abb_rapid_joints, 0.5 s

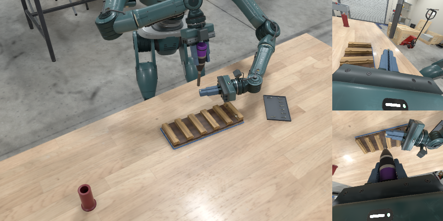R joints 87 17 -72 101 -112 98 -117, 487 1 261, 39 11 -91, -26 97 0, 36. L joints 47 33 -66 74 -34 58 -100, 482 19 99, -8 -99 -12, -100 8 -1, 2. Torso joints 355. Base. Camera 1403 -338 949, -70 16 -70, 22 98 1
T_ROB_R: MoveAbsJ [87.0,17.3,-71.9,100.8,-111.8,97.6,-116.9], vmax, fine, tool0;
T_ROB_R: g_MoveTo 36.2;
T_ROB_L: MoveAbsJ [47.3,33.2,-66.1,73.5,-33.6,58.3,-100.0], vmax, fine, tool0;
T_ROB_L: g_MoveTo 2.4;
Set_torso [355.3];
Set_base [0.0,0.0,0.0];

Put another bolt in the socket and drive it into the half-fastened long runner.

T_ROB_R: MoveAbsJ [86.9,17.3,-72.0,100.7,-111.9,97.5,-116.9], vmax, fine, tool0;
T_ROB_R: g_MoveTo 0.0;
T_ROB_L: MoveAbsJ [46.5,31.6,-65.4,72.4,-32.6,58.5,-100.7], vmax, fine, tool0;
T_ROB_L: g_MoveTo 5.3;
Set_base [0.1,0.1,0.0];
